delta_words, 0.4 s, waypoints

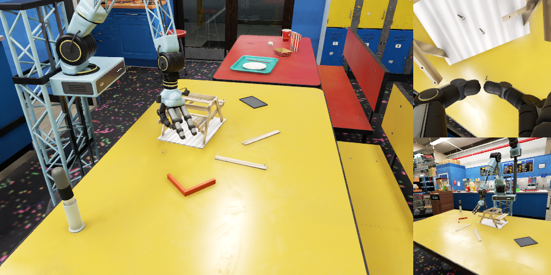R -164 630 1208, -7 99 -7, 67 -1 -74, 4, tips 0 -15 158, 30 124 157, 0 13 160, -30 125 157. Base. Camera 729, 0 49 87, 100 1 0

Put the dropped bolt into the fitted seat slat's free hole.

R left 34 down 66 near 53 tipnear 4 cw 7 tipleft 1 close 1t500500500i500500500m500500500r500500500 B500500500
